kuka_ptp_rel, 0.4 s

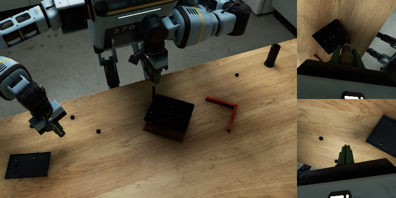R joints 100 82 -75 113 -85 75 7, 442 -403 73, 8 22 -97, 38 -91 -18, 2. L joints 129 7 -81 97 -81 100 9, 426 -38 216, -1 1 -100, -99 -13 1, 35. Torso joints 349. Camera 1156 -321 1022, -61 22 -77, 35 94 -1

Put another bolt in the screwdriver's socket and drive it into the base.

R: PTP_REL {A1 -3.52, A2 -0.98, A3 1.85, A4 11.57, A5 0.61, A6 -11.08, A7 -10.12}
R: GRIP(0.0)
L: PTP_REL {A1 -2.18, A2 2.59, A3 1.57, A4 -0.34, A5 0.14, A6 -4.01, A7 7.34}
L: GRIP(0.0)
